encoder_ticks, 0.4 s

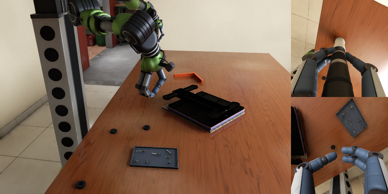R joints 52 -10 103 37 -99 82, 316 -423 171, -3 -4 -100, -65 -76 5, 10, tips 0 -14 129, 12 13 131, -12 13 131. L joints 64 23 53 38 -60 106, 369 683 122, -3 0 -100, 100 8 -3, 21, tips 0 19 144, 12 -18 146, -12 -19 146. Torso joints 812. Base. Camera 303 -1160 511, -1 91 -42, 100 1 -2
2638,1935,3219,2469,922,2986,10,0,-14,129,12,13,131,-12,13,131,2775,2315,2650,2480,1363,3253,21,0,19,144,12,-18,146,-12,-19,146,812,0,0,2048

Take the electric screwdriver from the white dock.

2639,1935,3218,2469,922,2985,10,0,-14,129,12,13,131,-12,13,131,2775,2298,2719,2463,1323,3289,6,0,-12,127,12,6,135,-12,6,135,812,0,0,2048
